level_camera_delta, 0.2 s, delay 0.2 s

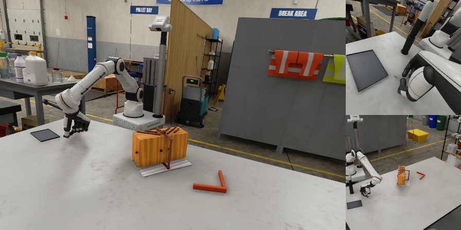R -529 492 1012, -24 97 0, 8 2 100, 0, tips 24 53 154, 26 81 157, 9 62 105, -14 57 94, -30 55 85. Base. Camera 503, 3 30 95, 100 -10 0

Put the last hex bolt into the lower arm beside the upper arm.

R498500500502501500500t500500500i500500500m500500500r500500500l500500500 B500500500
